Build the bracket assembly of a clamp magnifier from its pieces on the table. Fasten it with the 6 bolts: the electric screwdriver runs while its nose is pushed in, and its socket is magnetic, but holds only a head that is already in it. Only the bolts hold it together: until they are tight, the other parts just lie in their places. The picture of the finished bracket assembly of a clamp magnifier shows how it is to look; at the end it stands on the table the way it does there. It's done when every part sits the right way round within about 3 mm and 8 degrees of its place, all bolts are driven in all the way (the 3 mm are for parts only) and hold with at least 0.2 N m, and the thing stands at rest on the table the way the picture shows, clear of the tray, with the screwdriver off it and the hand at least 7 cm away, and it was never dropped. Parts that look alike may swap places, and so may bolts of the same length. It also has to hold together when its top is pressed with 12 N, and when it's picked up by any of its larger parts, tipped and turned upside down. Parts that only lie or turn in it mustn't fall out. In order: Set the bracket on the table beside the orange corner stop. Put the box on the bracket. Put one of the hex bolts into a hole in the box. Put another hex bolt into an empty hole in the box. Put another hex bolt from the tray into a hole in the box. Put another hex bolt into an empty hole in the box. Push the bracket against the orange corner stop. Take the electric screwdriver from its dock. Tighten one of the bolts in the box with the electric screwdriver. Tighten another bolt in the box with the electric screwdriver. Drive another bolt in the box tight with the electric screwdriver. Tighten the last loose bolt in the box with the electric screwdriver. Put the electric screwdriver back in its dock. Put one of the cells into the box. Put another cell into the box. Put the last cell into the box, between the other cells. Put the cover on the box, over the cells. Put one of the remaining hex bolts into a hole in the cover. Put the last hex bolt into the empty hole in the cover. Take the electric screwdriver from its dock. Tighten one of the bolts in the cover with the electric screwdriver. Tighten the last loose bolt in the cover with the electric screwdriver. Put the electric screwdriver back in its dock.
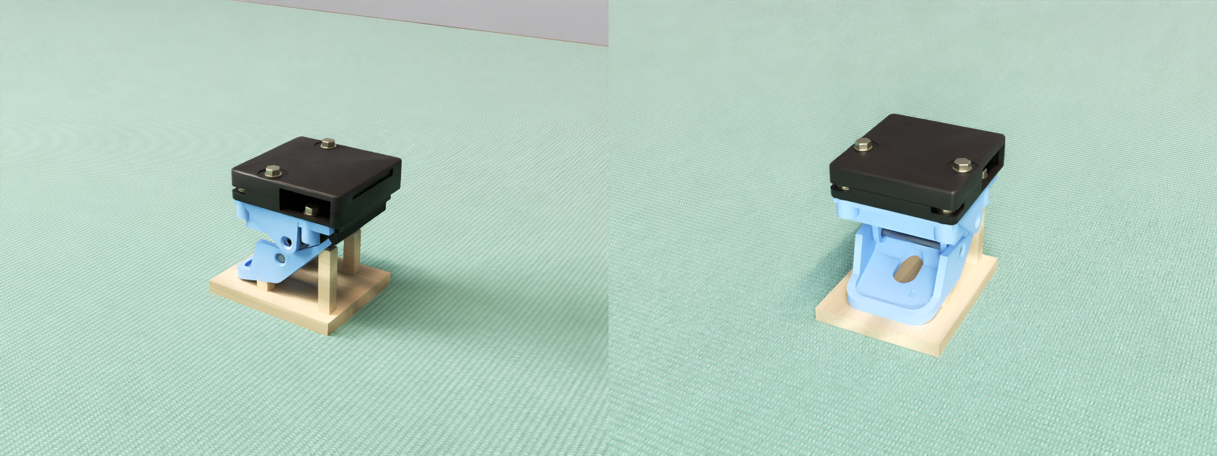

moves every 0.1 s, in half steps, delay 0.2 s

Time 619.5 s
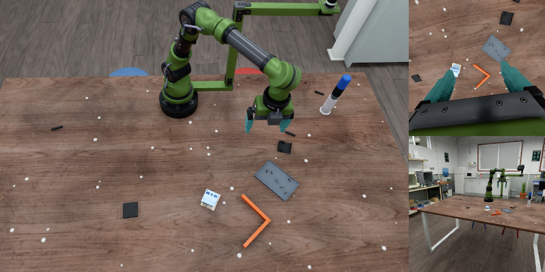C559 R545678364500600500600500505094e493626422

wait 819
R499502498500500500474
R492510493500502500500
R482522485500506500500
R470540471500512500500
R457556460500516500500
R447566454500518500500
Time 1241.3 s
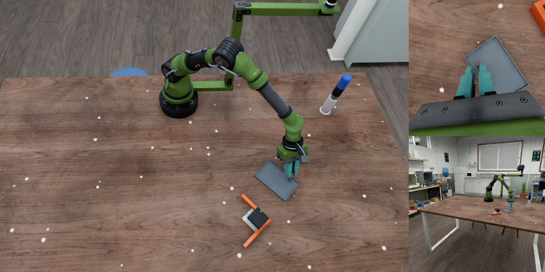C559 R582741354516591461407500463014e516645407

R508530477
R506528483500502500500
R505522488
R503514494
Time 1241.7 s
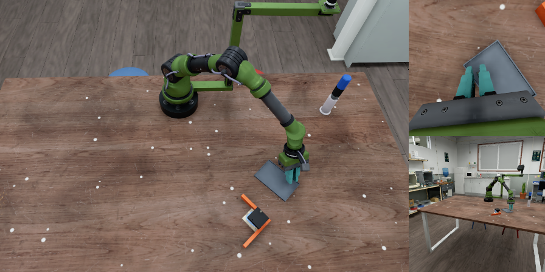C559 R584747350515591461406500465014e519650403

R502508499
R500506500
hold
hold
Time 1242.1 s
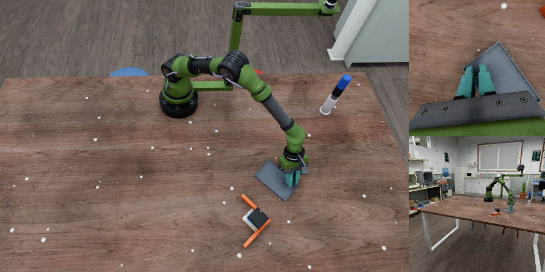C559 R584749348515591460406500466014e521652402

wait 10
R501502502500500500496
hold
hold
hold
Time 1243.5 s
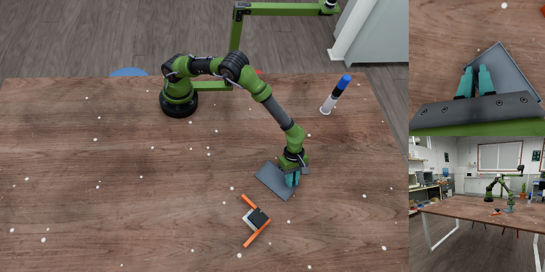C559 R584750348515590460406500466014e521652402

R500500500500500500497
hold
hold
hold
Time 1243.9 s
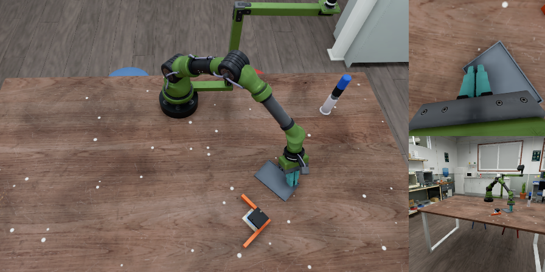C559 R585750349515591460406500465006e521652402

R499500498500500500497
hold
hold
hold
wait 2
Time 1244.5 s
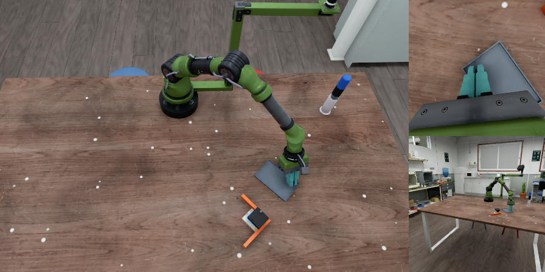C559 R584750348515591460406500465006e521652402

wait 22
R500496500500502500500
R499494498501508502500
R497494499503520501500
R495494498503538501500
R495496498501558502500
R494500501501570502500
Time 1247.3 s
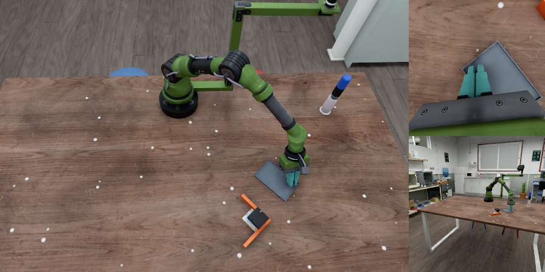C559 R584749348510591460403500476006e523653404

R492500502501570502500
R492500502500566500500
R495500503497558499500
R495502503496548500500e520536498
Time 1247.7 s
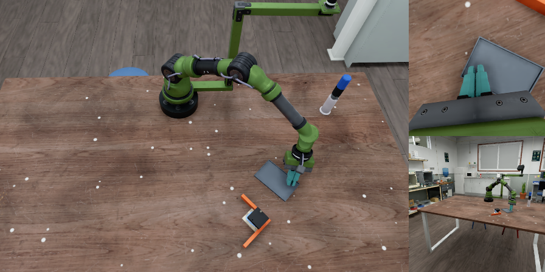C559 R583748348491591460402499520006e529659406

R497506502497534502500
R498508501498520501500
R500506500500508500500
R500504500500502500508
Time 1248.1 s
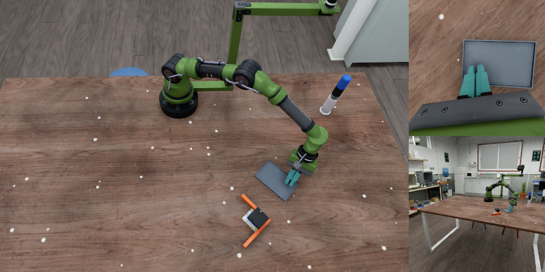C559 R581749349477590464416500554006e534666406

hold
hold
hold
R499498498
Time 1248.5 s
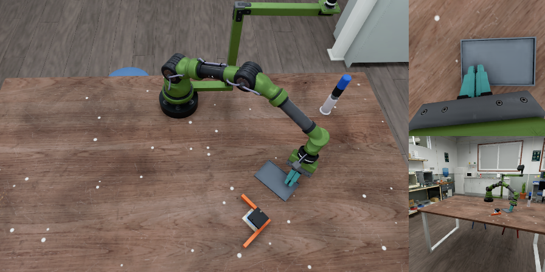C559 R582750349475590465418500557010e534667406

R500494500502500499500
R500490500504500495500
R504486503515500489500
R505482504529500482500
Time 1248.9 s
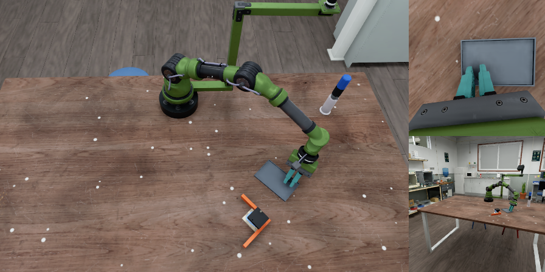C559 R581749349475591465418499557014e534667406

R504480507542502472500
R506480510549500466500
R509482511550500463500
R509484511550500463500
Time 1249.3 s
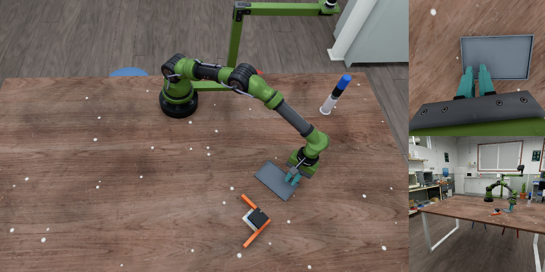C559 R582746350488598484418499557014e528664400

R509484511551500465500
R508484510544500468500
R505490509531500478500
R503494505518500488500
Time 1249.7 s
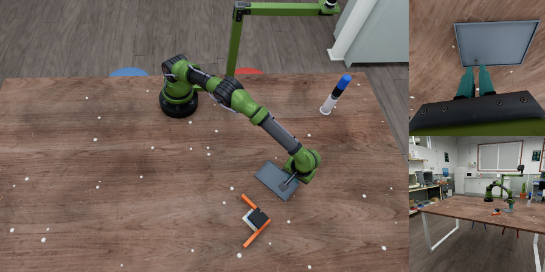C559 R584742352515596522418500557014e517666387

R502498503508500493500
hold
hold
hold
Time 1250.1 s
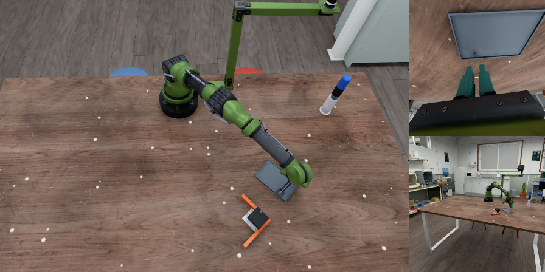C559 R585740354526589537418500557014e513670383

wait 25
R500502500503500498500
R499504498509498495500
R499510498516496489500
R499518498529496482500
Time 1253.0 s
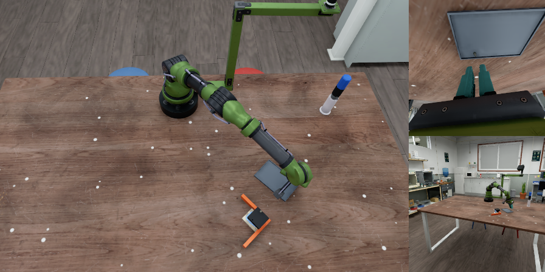C559 R585741354527589537418501557014e513671382

R499522498534494479500
R499524498534494479500
R499522498527496483500
R500520500517496489500
